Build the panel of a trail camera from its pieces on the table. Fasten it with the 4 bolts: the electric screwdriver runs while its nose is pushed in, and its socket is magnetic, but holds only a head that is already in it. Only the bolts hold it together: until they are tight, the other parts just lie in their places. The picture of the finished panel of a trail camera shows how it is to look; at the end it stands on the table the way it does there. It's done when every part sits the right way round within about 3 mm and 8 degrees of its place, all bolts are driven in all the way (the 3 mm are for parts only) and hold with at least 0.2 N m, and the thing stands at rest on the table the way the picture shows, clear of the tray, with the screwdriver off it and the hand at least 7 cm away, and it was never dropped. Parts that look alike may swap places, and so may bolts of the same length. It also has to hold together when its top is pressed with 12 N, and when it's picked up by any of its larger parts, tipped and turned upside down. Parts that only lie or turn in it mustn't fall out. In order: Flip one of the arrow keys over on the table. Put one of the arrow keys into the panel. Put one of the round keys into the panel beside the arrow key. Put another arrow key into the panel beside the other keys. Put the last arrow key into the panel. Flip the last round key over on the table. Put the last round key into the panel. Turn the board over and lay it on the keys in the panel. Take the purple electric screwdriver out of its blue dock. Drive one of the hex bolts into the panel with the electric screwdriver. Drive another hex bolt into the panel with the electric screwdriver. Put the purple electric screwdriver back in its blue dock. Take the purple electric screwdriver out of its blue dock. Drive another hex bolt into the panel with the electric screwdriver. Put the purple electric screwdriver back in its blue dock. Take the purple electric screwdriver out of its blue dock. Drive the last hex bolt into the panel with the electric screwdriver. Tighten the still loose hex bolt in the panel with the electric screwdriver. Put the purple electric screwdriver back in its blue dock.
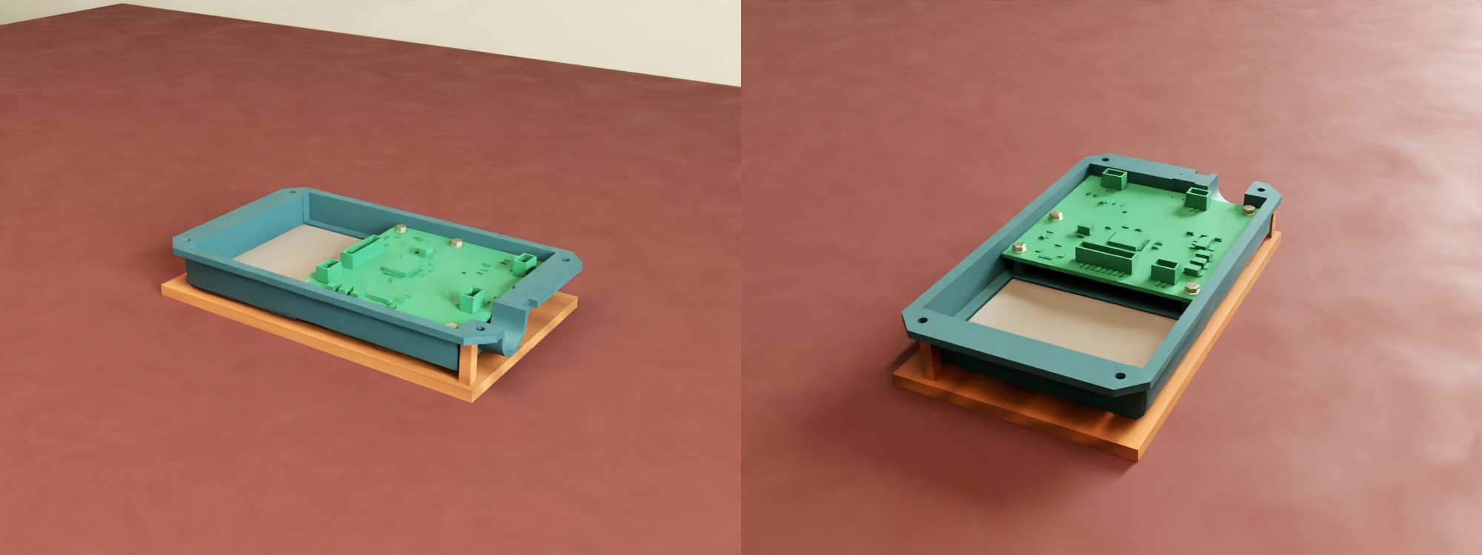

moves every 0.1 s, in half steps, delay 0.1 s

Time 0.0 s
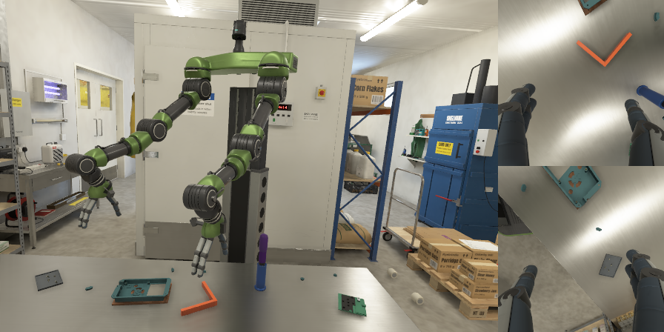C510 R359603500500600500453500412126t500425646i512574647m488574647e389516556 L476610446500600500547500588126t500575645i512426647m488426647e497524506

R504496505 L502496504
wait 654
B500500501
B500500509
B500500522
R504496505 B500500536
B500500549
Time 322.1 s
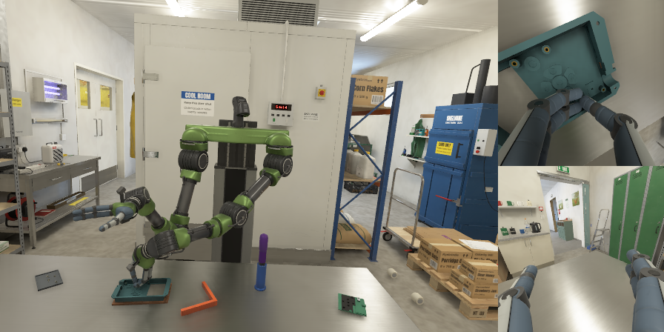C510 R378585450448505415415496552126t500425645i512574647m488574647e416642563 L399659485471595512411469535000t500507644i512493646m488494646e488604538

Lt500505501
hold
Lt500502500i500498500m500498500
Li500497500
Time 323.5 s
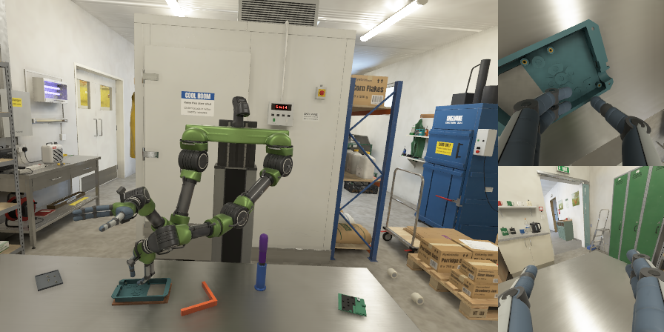C510 R378585450448505415415496552126t500425645i512574647m488574647e416642563 L400653485471595511411469535029t500524646i512478647m488478647e488605538

hold
hold
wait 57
L502494501
L503490502
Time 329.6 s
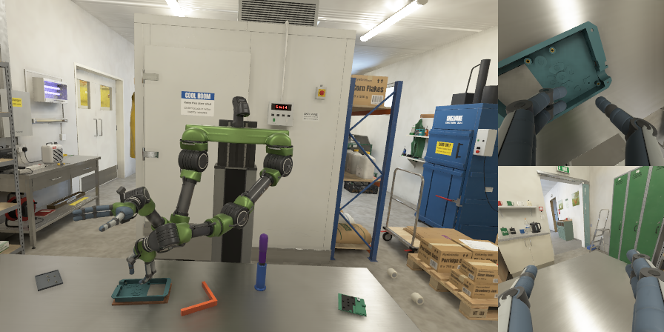C510 R378585450448505415415496552126t500425645i512574647m488574647e416642563 L401652485471595512411469535042t500530646i512471647m488471647e489605538

L506480502
L513466502498498499500
L524450501497496500500
L537432500496494499500
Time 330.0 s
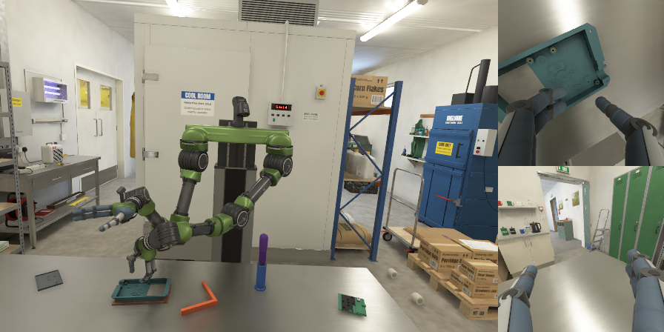C510 R378585450448505415415496552126t500425645i512574647m488574647e416642563 L401649485472595511411469534042t500530646i512471647m488471647e489606538

L554420498496490499500
L571412495494488498500
L588412493492484497500
L599412491491484496500
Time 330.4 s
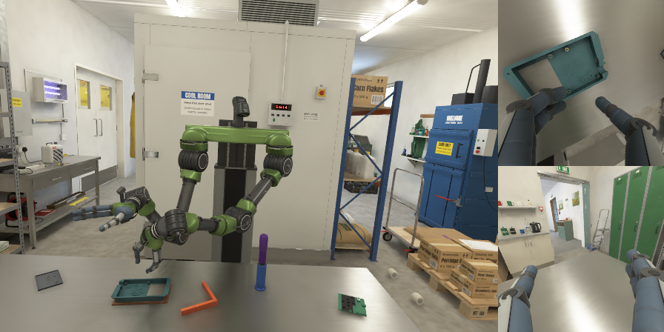C510 R378585450448505415415496552126t500425645i512574647m488574647e416642563 L409637484471596507410471531042t500530646i512471647m488471647e493611540

L606416492491482496500
L610422490491482496500
L613430492491480496500
L614434491489480494500
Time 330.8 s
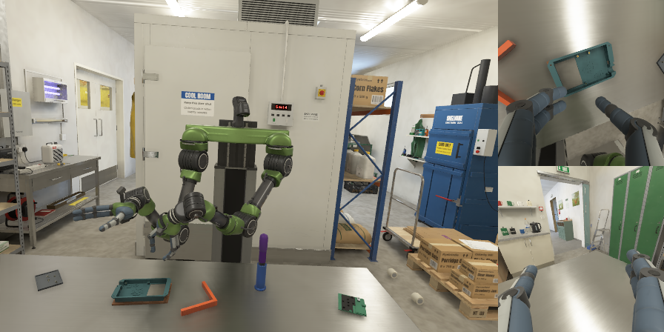C510 R378585450448505415415496552126t500425645i512574647m488574647e416642563 L425624482473596499406474523042t500530646i512471647m488471647e500617541

L617438490489480494500
L618442489489480494500
L621448488488478496500
L623454489488478496500
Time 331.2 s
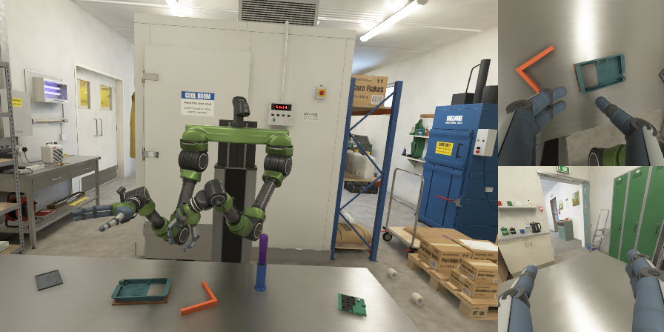C510 R378585450448505415415496552126t500425645i512574647m488574647e416642563 L443614480475596490404477514042t500530646i512471647m488471647e507620540

L622462491488478496500
L623472492489478494500
L626482492489476494500
L627490490488476493500
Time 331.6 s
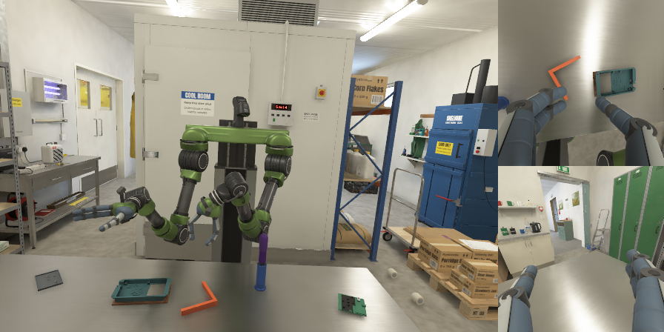C510 R378585450448505415415496552126t500425645i512574647m488574647e416642563 L463607478479596481402479503042t500530646i512471647m488471647e514623540

L628498489486476495500
L628506489486476495500
L630514490488476496500
L627522490489478494500
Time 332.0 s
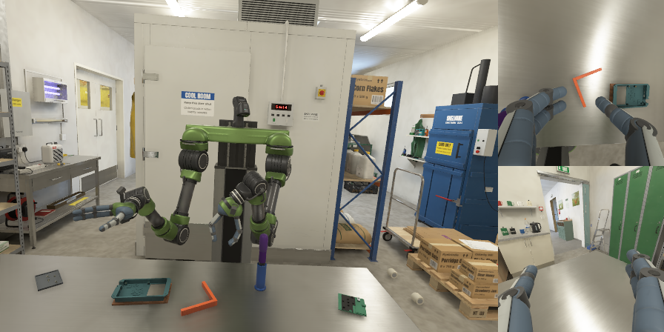C510 R378585450448505415415496552126t500425645i512574647m488574647e416642563 L484607476485595471402482491042t500530646i512471647m488471647e524627541

L627530490489478494500
L626538489488478493500
L623546489486478495500
L618554489488478496500
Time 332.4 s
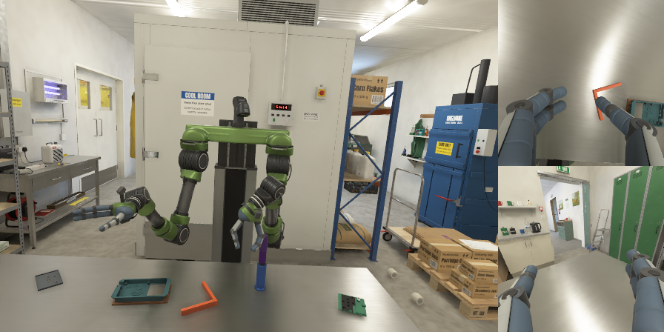C510 R378585450448505415415496552126t500425645i512574647m488574647e416642563 L505611474491593464403483480042t500530646i512471647m488471647e533633547

R500498503 L614560491488478496500
L612564491489478494500
L608566493489480494500
L605572493489480494500
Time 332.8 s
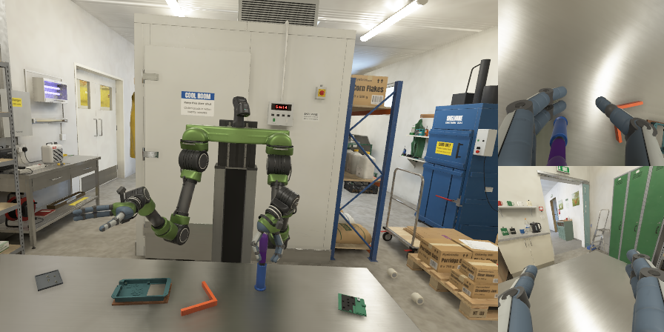C510 R378585450448505415415496552126t500425645i512574647m488574647e416642563 L524620472498590457406484470042t500530646i512471647m488471647e541639557

L602576494488482496500
L596580495490482497500
L586578495491484496500
L574570495492486497500
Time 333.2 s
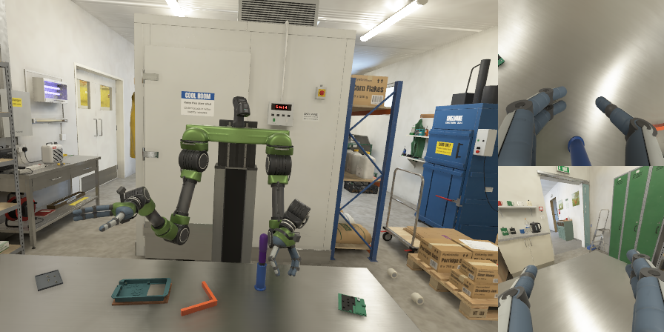C510 R378585450448505415415496552126t500425645i512574647m488574647e416642563 L542634471505587452410483460042t500530646i512471647m488471647e545644571

L561556495494488498500
L544540498496492499500
L528526499
L513512500498498499500
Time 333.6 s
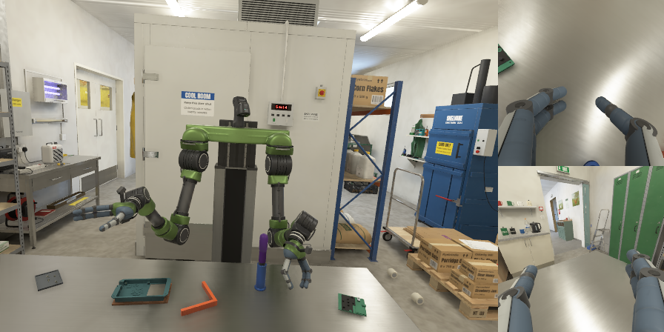C510 R378585450448505415415496552126t500425645i512574647m488574647e416642563 L551643470509586450412483455042t500530646i512471647m488471647e545645576

hold
hold
L500500503
hold
hold
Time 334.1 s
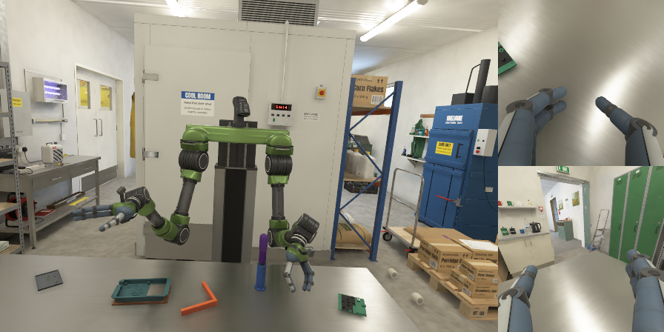C510 R378585450448505415415496552126t500425645i512574647m488574647e416642563 L553645470510586449412483455042t500530646i512471647m488471647e545645577

Lt500501500i500499500m500498500
L508500503502496501500
L519502504503492502500t500505500i500496500m500495500
L538504506509486504500i500495500
L557506510514478508500t500504500
L579508511520470513500t500508500i500491500m500492500
